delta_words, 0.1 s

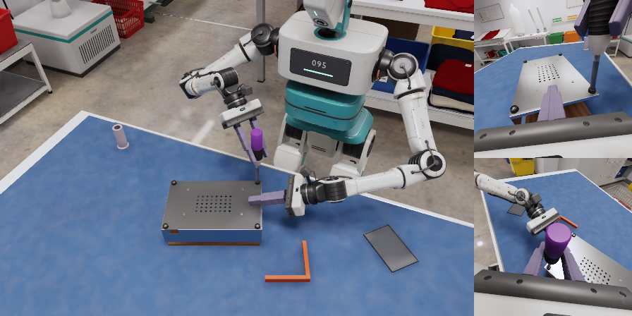R 27 883 909, 36 70 -61, -87 1 -50, 36. L 3 1005 833, -93 34 17, 18 0 98, 0. Base. Camera 1111, -3 70 72, 100 5 0

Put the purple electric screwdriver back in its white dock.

R up 21 tipaway 0 close 35 L down 1 tipaway 0 B500500500
